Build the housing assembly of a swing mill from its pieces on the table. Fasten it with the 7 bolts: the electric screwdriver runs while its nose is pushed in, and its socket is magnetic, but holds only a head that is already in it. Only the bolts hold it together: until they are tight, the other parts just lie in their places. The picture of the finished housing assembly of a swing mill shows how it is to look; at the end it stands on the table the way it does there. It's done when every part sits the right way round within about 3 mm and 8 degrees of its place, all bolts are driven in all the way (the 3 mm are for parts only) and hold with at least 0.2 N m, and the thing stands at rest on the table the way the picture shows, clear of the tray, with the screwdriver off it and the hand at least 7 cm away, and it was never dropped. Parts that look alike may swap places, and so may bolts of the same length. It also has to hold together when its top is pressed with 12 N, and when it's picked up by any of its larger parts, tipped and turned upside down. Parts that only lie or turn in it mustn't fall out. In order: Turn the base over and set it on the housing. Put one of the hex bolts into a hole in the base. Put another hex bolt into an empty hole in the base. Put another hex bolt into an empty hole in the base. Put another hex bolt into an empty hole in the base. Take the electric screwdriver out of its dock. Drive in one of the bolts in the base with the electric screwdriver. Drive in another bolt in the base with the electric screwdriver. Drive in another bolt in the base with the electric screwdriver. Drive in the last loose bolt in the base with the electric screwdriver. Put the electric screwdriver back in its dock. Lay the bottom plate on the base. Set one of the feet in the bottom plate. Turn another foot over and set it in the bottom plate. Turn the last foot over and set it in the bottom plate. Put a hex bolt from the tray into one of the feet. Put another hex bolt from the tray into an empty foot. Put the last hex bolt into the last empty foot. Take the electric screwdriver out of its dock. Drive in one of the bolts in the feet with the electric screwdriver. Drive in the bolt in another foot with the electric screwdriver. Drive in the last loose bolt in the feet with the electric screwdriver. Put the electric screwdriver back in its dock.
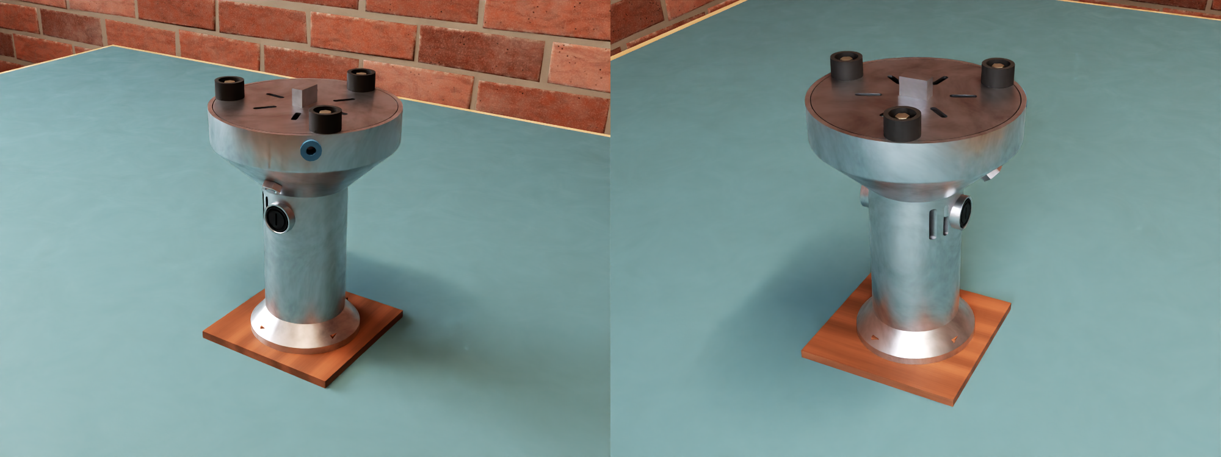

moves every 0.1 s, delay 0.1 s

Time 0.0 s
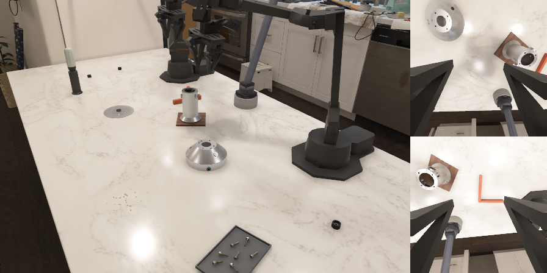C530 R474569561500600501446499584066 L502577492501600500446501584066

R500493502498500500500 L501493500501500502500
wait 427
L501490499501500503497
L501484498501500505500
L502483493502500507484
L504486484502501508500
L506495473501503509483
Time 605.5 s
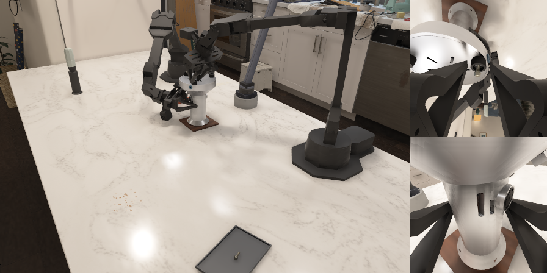C530 R500620524592516464464500407060 L493594510469591529435502424029

hold
L501491501501500502471
hold
hold
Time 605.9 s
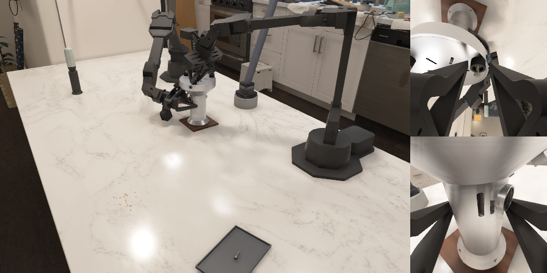C530 R500620524592516464464500407060 L493594510469591528435502424023

hold
L500490502
L500488503
L500486504502500502500
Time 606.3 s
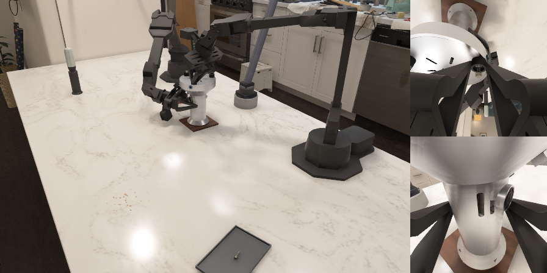C530 R500620524592516464464500407060 L493594510469591528435502424019

hold
L499486504
L499487503502500503500
L499487502
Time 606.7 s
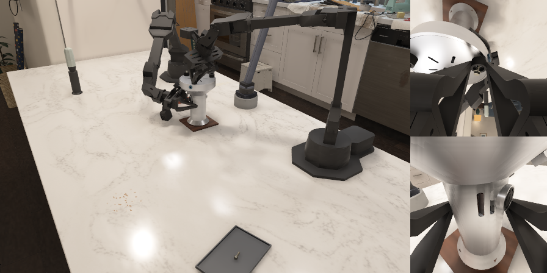C530 R500620524592516464464500407060 L493593511470591529435502424019

L499487501501500503500
hold
L500487502501500502500
L501487503502500502500
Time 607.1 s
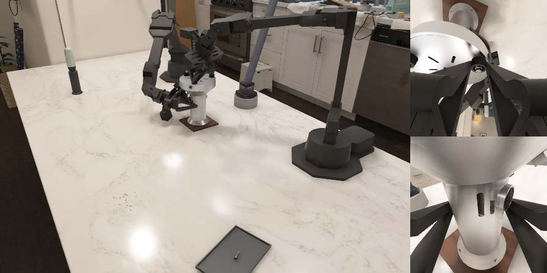C530 R500620524592516464464500407060 L493593511470591529435502424019

hold
L500488504
L500490504
L500491503
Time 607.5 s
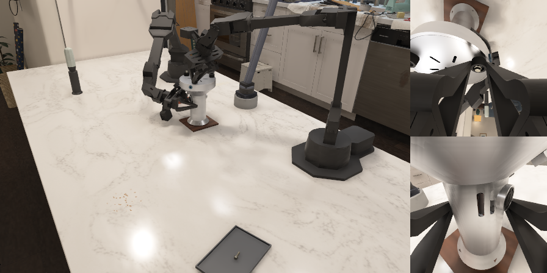C530 R500620524592516464464500407060 L493593511470591529435503424019

L499492502
L498492500
L499492500501500503500
L499492499
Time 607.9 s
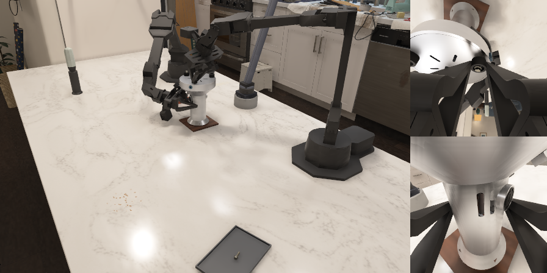C530 R500620524592516464464500407060 L493593511470591529435503424019

L499490499500500503500
L499488499
L500488500501500502500
L501488502
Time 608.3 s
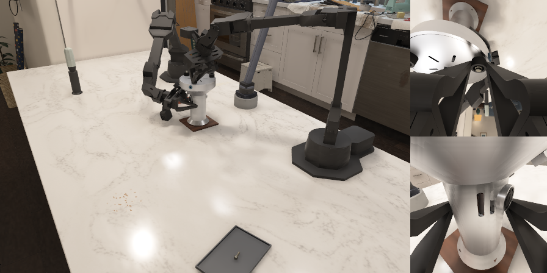C530 R500620524592516464464500407060 L493593511470591529435502424019

L500487503503500502500
L499488504
L499490502
L499492500501500502500
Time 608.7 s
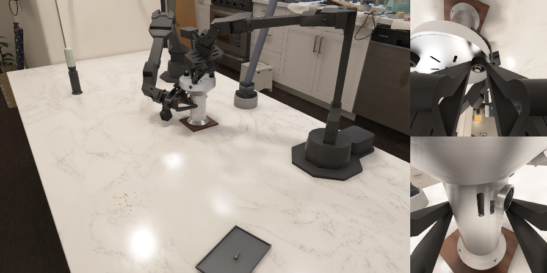C530 R500620524592516464464500407060 L493593511470591529435503424019

L499493500
L499494500
hold
hold
hold
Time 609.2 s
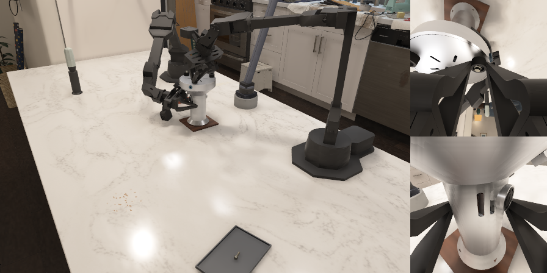C530 R500620524592516464464500407060 L493593511470591529435503424019

hold
hold
hold
hold
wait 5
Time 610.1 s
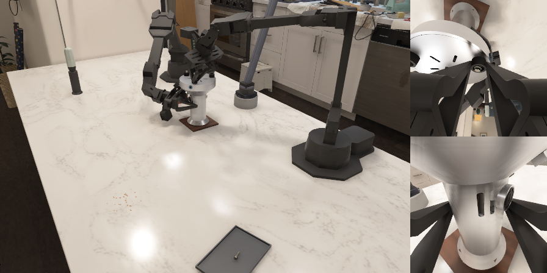C530 R500620524592516464464500407060 L493593511470591529435503424019

hold
hold
hold
hold
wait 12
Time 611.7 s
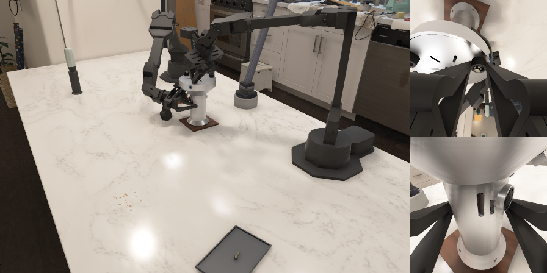C530 R500620524592516464464500407060 L493593511470591529435503424019

hold
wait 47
L499494500
L499497501501500501500
L499500501
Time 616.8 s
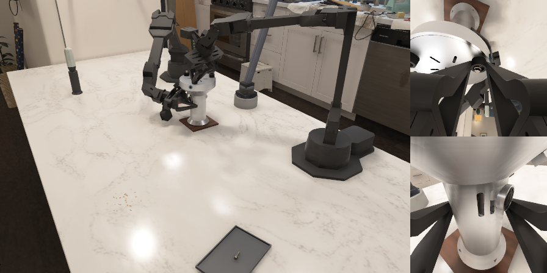C530 R500620524592516464464500407060 L493593511470591529435503424019

L499501501500500500500
L499501501500500500514
L499500501500500500510
hold
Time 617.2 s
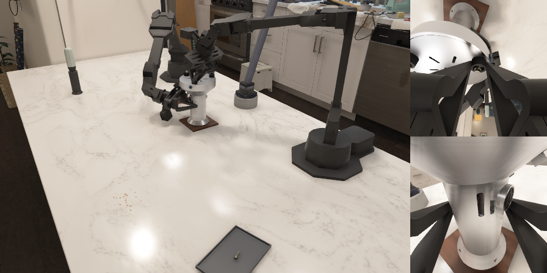C530 R500620524592516464464500407060 L493594511470591529435503424024

hold
L500494501501500501500
L500484501502500503500
L500473500502500505500
L499462500
L499454497502500507500
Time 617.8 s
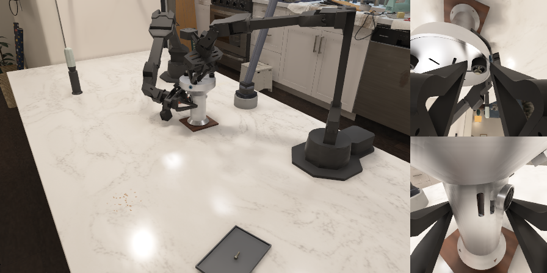C530 R500620524592516464464500407060 L493594511471591529435503424029

L501449492502499508500
L503452483501502510503
L505460471496509511500
L507469462490519512495
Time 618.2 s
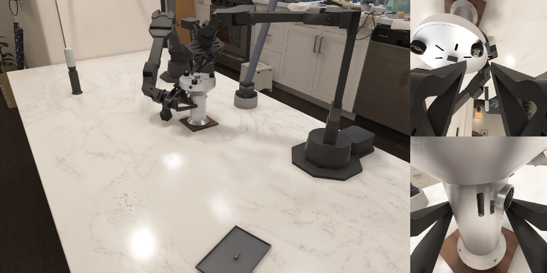C530 R500620524592516464464500407060 L493584508467590529432499427032

L510479456485527511500
L512487453483532510495
L513491451482535509500
L513493449482536508500
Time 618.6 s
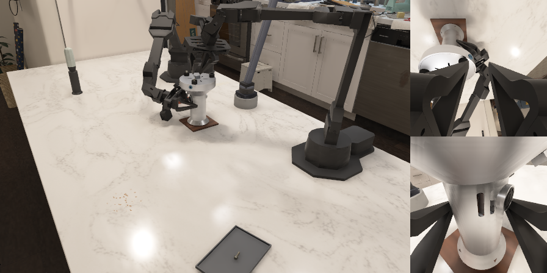C530 R500620524592516464464500407060 L495582496468591525415483451025

L514494449482536507500
L514495450482537506500
L514496450483538505500
L513499449484538503497
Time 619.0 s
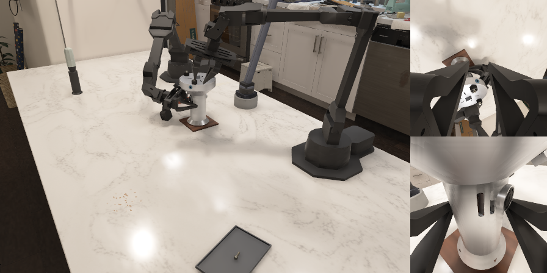C530 R500620524592516464464500407060 L498584481472594519404473495025

L511506448486539500507
L509511448487539498500
L507511448489540498500
L506512448490540497500
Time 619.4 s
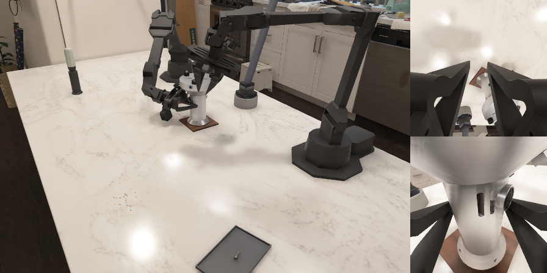C530 R500620524592516464464500407060 L502588464481597514415477547022

L506510447492540497500
L506508448494540498497
L507509448495541498500
L508510449497541498500
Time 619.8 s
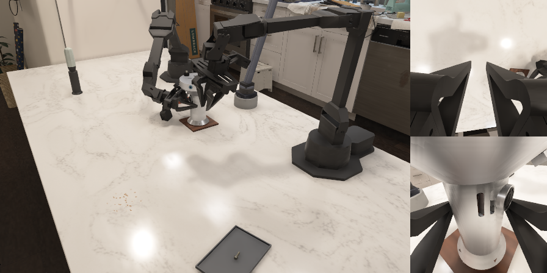C530 R500620524592516464464500407060 L504592449491599513446484582019

L508510450499541498500
L508510450500541498500
L508510450502541498500
L508510450503541499503
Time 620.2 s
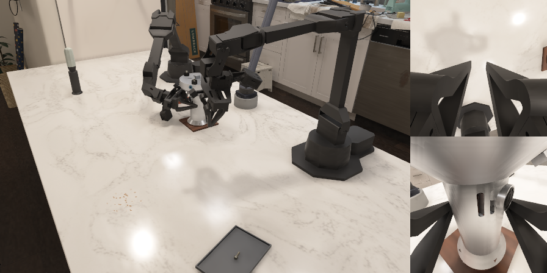C530 R500620524592516464464500407060 L507596436500599514484486598019

L508510450505541500500
L508511451506541501495
L508512451507541502500
L508512452508541503500
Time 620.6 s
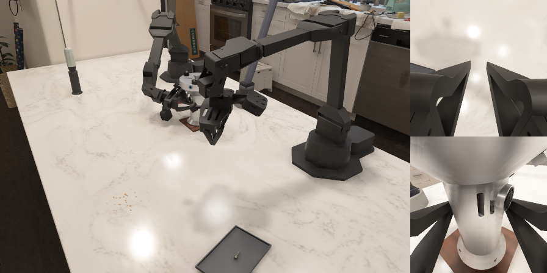C530 R500620524592516464464500407060 L509600421508598518530480593017

L508513452509540504500
L507513453510540505500
L507514454510540507500
L507513455510540508500
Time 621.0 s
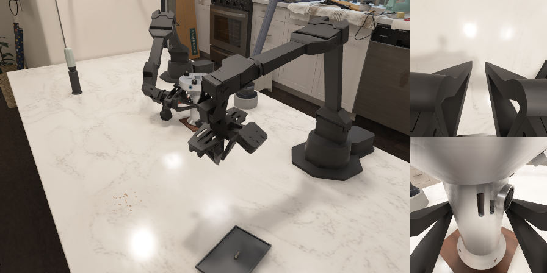C530 R500620524592516464464500407060 L512606407514596524570473567017

L508514455511539509500
L508514456511539509500
L508515456511539510500
L507515457510539512500
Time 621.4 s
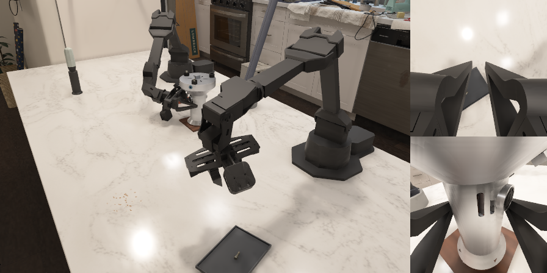C530 R500620524592516464464500407060 L514612393518594530595476519017

L507516458510539513500
L507517458509536513500
L507519456508531512500
L507522455505523510500
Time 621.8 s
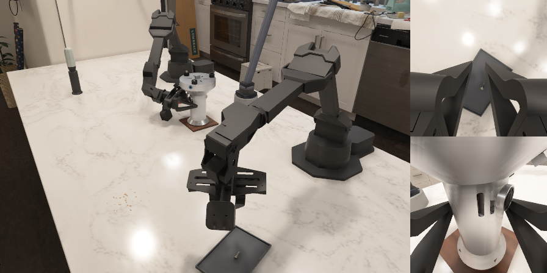C530 R500620524592516464464500407060 L516618382518593533597488480017

L507525457503513507500
L506525463501504504500
L505519474
L503511484
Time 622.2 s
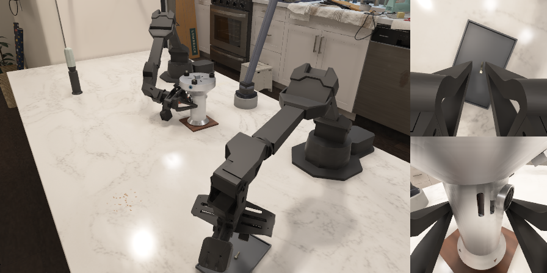C530 R500620524592516464464500407060 L518627370517592535594496465017

hold
hold
hold
hold
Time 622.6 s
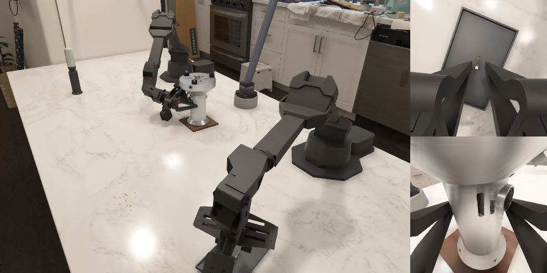C530 R500620524592516464464500407060 L518630368517592535594496466017

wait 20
L498493498
L497493500498501502503
L496500501
L496509502499502501496
L496512502
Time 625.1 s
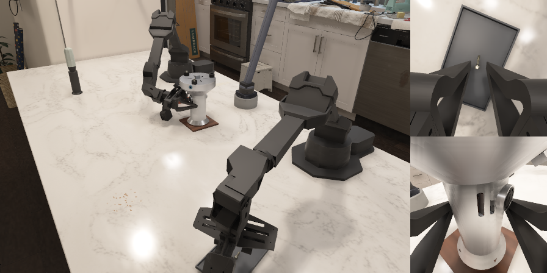C530 R500620524592516464464500407060 L518631368517592535594496466020

L497512502
L498509501
L499504500
L499501500
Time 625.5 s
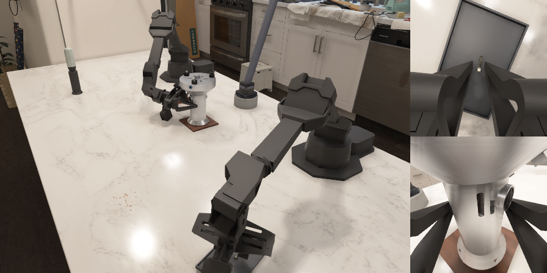C530 R500620524592516464464500407060 L518635368517592535594496465015

hold
hold
hold
hold
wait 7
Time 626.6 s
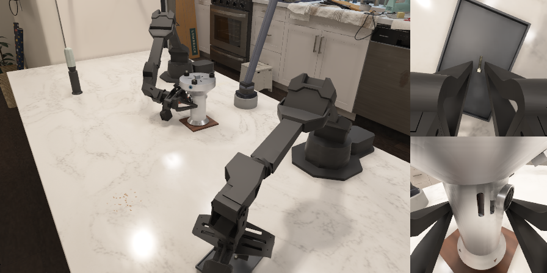C530 R500620524592516464464500407060 L518636368517592535593496465015

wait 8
L499496499
L499492498498500501500
L499488497
hold
L499487497497500502485
L498488496497500502500
hold
hold
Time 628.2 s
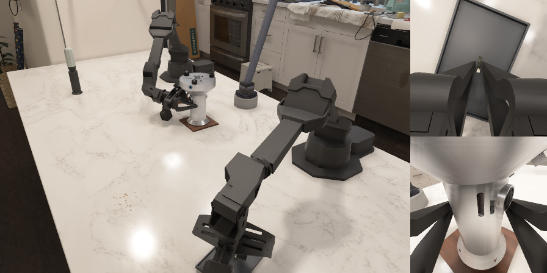C530 R500620524592516464464500407060 L518636368518592535593495465008

hold
L498487497
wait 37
L497482496
L495474495496500504500
L495466495495500504500
L495461496495499505500
L496454497494495506500
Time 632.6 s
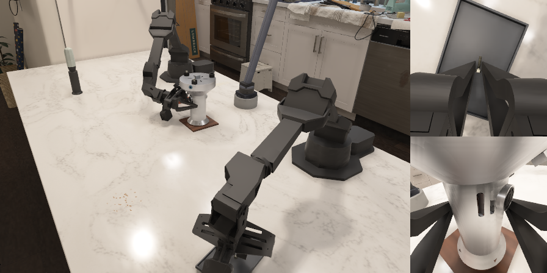C530 R500620524592516464464500407060 L518635368518592535593495465008

L497448498492488507500
L499443500490478509500
L501441504489469510500
L503445510490463510500
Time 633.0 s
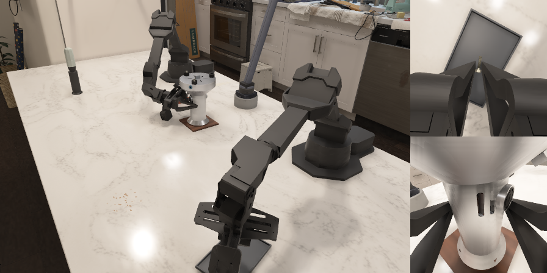C530 R500620524592516464464500407060 L518627369510594533598497479008

L506456519493460509500
L507474522498459506500
L506494521502459504500
L504513516505465501500
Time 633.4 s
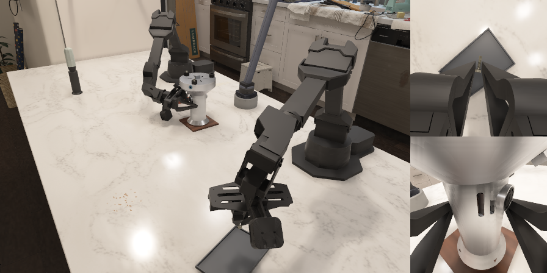C530 R500620524592516464464500407060 L520620375492595530598501522008

L503528511506473499500
L501530507505483499500
L500528503
L500525501
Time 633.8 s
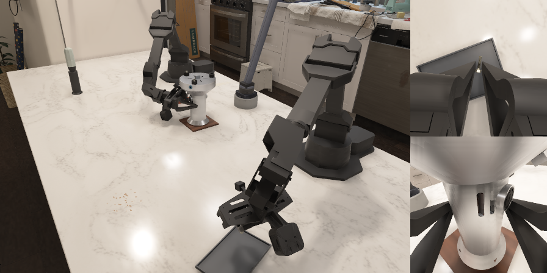C530 R500620524592516464464500407060 L521630379485593533587497549008

L500519500
L499512499
L499507499
L499503499
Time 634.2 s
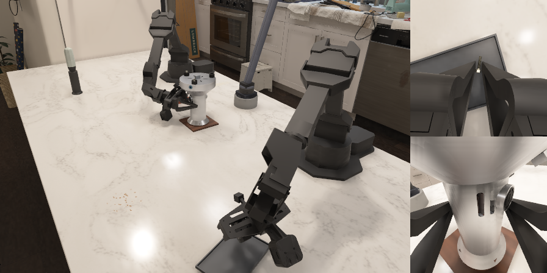C530 R500620524592516464464500407060 L521636379485593533586496550008

L499501499500500501515
L499499499500500501508
hold
L498495498
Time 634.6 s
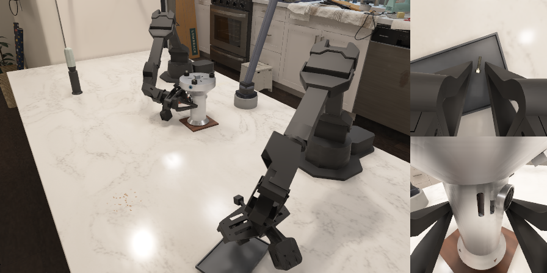C530 R500620524592516464464500407060 L521637379485593534586496550016

L498492496501501503500
L498487495506503505500
L499482493513505508500
L500479493519506510500
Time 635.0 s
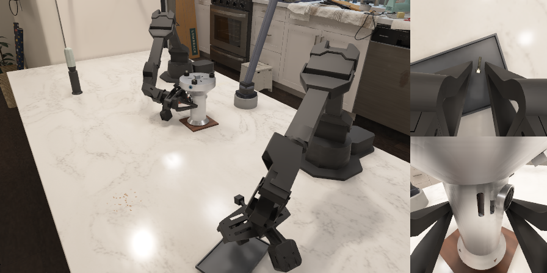C530 R500620524592516464464500407060 L520636379484591538588496548016

L501477493522507511500
L501479493519506510500
L501483494514505508500
L501487495508503505500
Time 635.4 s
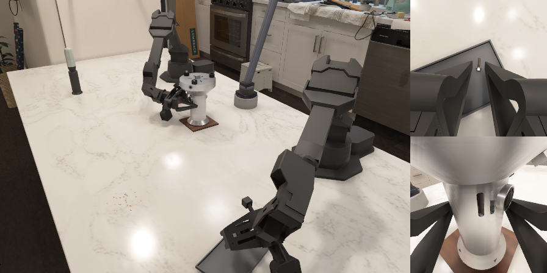C530 R500620524592516464464500407060 L521631378479578559591494540016

hold
hold
hold
L498494497
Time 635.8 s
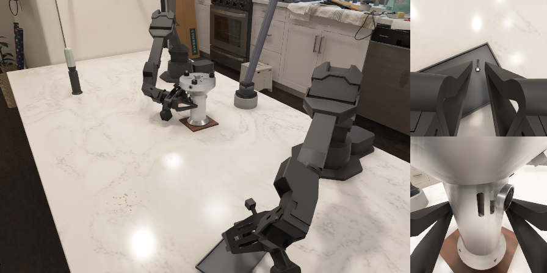C530 R500620524592516464464500407060 L521630378479575563592494538016

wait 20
L498497499
L498501502500500501500
L497506504
L496511506
L496511505
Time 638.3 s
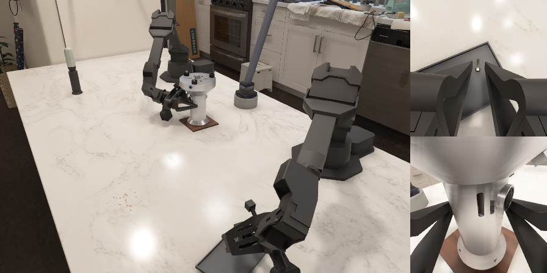C530 R500620524592516464464500407060 L521631378479575563592494539016

L496509504
L496506502
L497504501
hold
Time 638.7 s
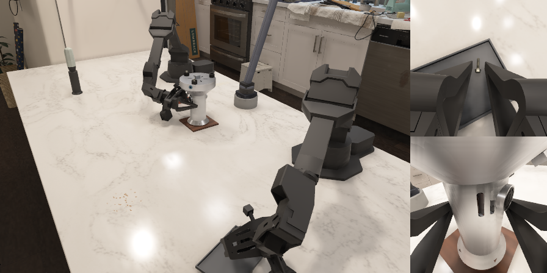C530 R500620524592516464464500407060 L521635379479575563592494538016

hold
L497498501
hold
hold
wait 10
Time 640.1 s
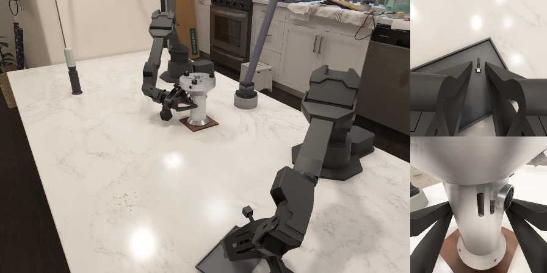C530 R500620524592516464464500407060 L521636379479575563592494538016

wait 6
L498497501
L498498501500499501500
L498499501
hold
hold
hold
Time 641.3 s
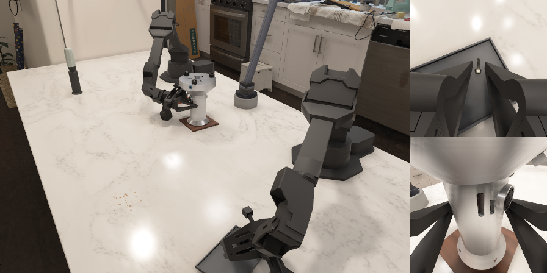C530 R500620524592516464464500407060 L521636379479574563592494539016

L498497500500500501484
hold
hold
hold
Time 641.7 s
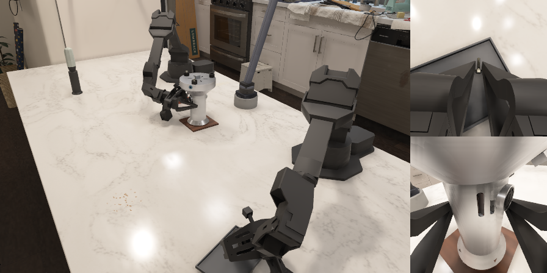C530 R500620524592516464464500407060 L521636379478574563592494539008

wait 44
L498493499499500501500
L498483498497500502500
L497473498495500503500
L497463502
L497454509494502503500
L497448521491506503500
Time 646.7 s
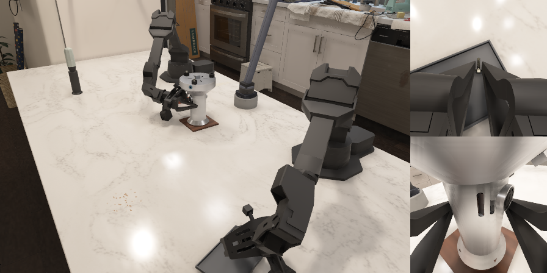C530 R500620524592516464464500407060 L521634380478575563592494539008

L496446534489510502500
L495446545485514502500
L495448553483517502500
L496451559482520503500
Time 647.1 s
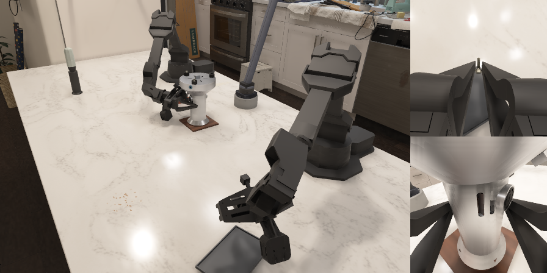C530 R500620524592516464464500407060 L520623390485579559595496530008

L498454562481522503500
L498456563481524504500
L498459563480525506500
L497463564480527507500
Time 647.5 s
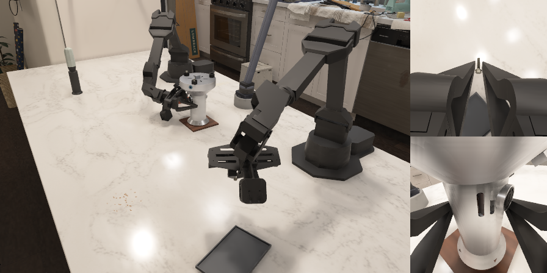C530 R500620524592516464464500407060 L520613409497588547600500507009

L497466564480528509500
L496467565481530510500
L496468565481531512500
L496469565482533513500
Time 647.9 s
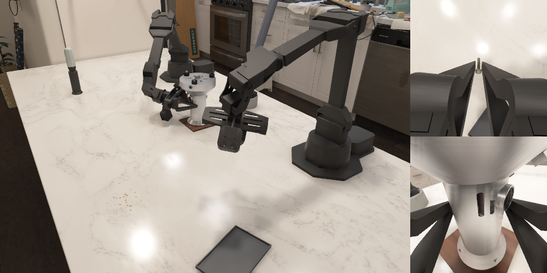C530 R500620524592516464464500407060 L519605431503596528596505473008

L496470565482534515500
L496471565483535516500
L495472566484536517500
L495472566486536517500
